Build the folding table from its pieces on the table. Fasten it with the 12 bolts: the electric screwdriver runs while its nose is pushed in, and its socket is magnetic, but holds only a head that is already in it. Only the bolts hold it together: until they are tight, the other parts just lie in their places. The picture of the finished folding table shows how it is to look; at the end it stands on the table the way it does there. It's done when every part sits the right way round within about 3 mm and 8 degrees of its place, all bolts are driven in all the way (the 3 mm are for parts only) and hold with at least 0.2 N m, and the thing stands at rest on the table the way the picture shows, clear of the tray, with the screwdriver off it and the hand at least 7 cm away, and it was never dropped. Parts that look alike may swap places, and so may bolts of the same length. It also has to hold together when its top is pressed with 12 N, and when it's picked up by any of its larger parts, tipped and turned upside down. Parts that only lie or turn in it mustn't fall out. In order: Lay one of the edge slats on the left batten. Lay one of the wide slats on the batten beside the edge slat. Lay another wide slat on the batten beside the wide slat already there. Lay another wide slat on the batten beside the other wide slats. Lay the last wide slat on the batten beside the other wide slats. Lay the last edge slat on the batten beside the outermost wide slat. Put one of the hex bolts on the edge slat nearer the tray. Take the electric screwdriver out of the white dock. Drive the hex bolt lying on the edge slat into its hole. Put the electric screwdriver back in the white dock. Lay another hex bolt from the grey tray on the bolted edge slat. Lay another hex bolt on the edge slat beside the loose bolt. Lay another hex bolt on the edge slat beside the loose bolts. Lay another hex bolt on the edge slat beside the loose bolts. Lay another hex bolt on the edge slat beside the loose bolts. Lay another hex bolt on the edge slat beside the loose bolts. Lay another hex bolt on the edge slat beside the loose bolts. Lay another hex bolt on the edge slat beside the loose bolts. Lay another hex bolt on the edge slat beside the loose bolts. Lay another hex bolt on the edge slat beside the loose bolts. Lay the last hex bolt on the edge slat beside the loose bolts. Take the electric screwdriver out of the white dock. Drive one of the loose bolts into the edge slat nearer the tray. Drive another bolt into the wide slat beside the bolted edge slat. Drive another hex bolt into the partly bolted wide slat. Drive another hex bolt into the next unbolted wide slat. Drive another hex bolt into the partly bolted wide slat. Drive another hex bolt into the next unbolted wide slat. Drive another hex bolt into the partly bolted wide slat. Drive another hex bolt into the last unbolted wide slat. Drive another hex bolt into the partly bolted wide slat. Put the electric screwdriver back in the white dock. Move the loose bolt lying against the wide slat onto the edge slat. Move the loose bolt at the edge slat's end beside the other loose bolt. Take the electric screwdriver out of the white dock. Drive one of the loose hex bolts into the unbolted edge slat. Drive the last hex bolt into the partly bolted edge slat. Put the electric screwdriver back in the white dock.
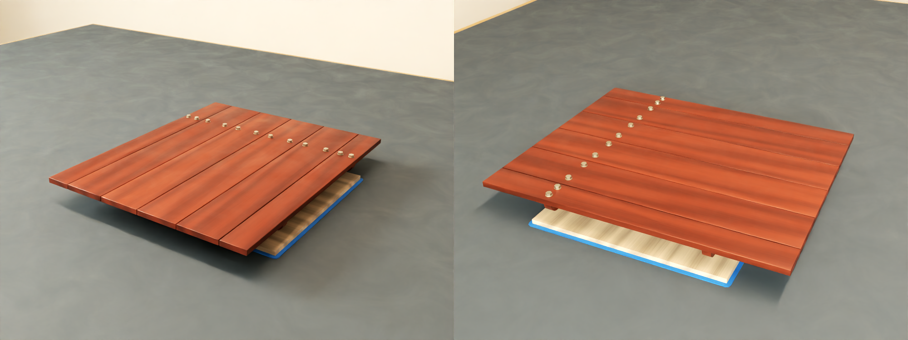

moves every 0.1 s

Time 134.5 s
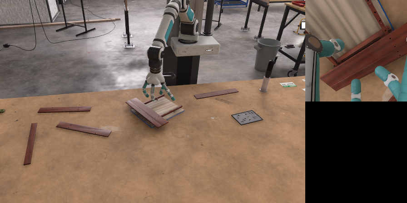C534 R502687537500600499422499438068t500458647i613463629m525534647r475534647l387464629e537575619

hold
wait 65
R501499502t500499500m501501500r500501500
R507500505500498500500
R515500509500495500500
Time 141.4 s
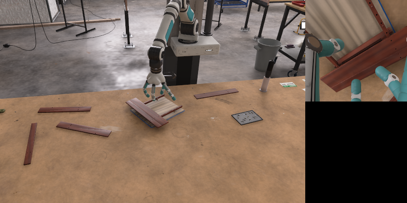C534 R504687538500600500423500436069t500457647i613463629m525534647r475535647l387464629e537574620

R526501514500491500500
R535503520500488500500
R541504524500487500500
R544503525500486500500
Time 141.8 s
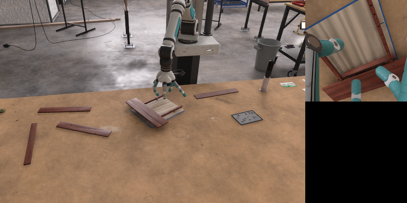C534 R519689546500600499435499424070t500457647i613463629m525535647r475535647l387464629e544568624

R546503525500486499500
R546503525500485499500
R545503524500485499500
R545502524500486500500
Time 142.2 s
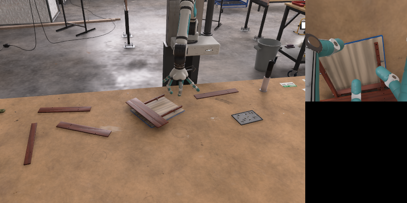C534 R538691557500600499453499412070t500457647i613463629m525535647r475535647l387464629e552561631

R545503525501486500500
R544503525501485499500
R543503524500485499500
R542503523500486499500
